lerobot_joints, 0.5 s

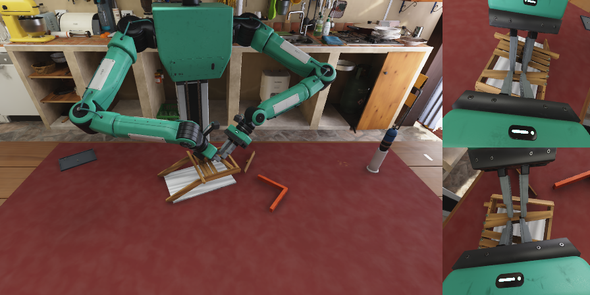R joints 53 30 -77 99 -92 68 -59, 471 5 96, -28 52 -81, 88 47 0, 16. L joints 56 48 -95 119 -141 25 19, 462 36 101, 28 -74 -61, -93 -36 0, 16. Torso joints 692. Base. Camera 1194 -165 700, -77 21 -60, 25 97 1
{"right_j1.pos": 53.3, "right_j2.pos": 30.1, "right_j3.pos": -76.5, "right_j4.pos": 99.4, "right_j5.pos": -92.0, "right_j6.pos": 67.6, "right_j7.pos": -58.6, "right_grip.pos": 15, "left_j1.pos": 55.9, "left_j2.pos": 47.7, "left_j3.pos": -95.2, "left_j4.pos": 119.0, "left_j5.pos": -140.9, "left_j6.pos": 25.0, "left_j7.pos": 18.6, "left_grip.pos": 15, "t1.pos": 692.5, "forward.pos": 0.0, "left.pos": 0.0, "turn_left.pos": 0.0}

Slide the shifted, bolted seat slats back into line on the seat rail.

{"right_j1.pos": 53.3, "right_j2.pos": 30.0, "right_j3.pos": -76.5, "right_j4.pos": 99.3, "right_j5.pos": -91.8, "right_j6.pos": 67.7, "right_j7.pos": -58.7, "right_grip.pos": 0, "left_j1.pos": 55.3, "left_j2.pos": 47.4, "left_j3.pos": -95.1, "left_j4.pos": 118.4, "left_j5.pos": -141.2, "left_j6.pos": 24.6, "left_j7.pos": 18.5, "left_grip.pos": 0, "t1.pos": 692.2, "forward.pos": 0.0, "left.pos": 0.0, "turn_left.pos": 0.0}
